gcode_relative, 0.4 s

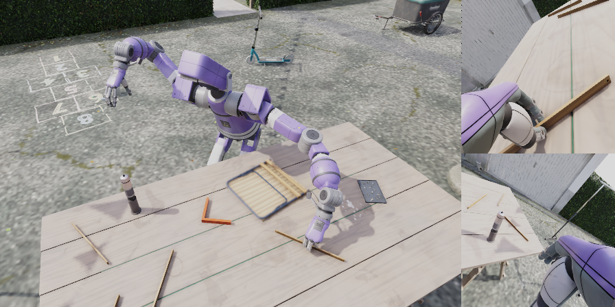R 369 -383 381, 0 0 -100, 100 0 0, 96, tips 15 -12 123, 21 106 124, 4 106 125, -13 107 122. L 517 609 16, 0 0 -100, -99 11 0, 1, tips 16 -42 123, 24 -57 125, 6 -57 125, -10 -43 56. Base. Camera 1251 611 1063, -69 -33 -64, -42 91 -1

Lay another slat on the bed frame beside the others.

T2 G91 G1 X-1.6 Y-7.6 Z20.9 A0.0 B0.0 C-1.7 S0.0
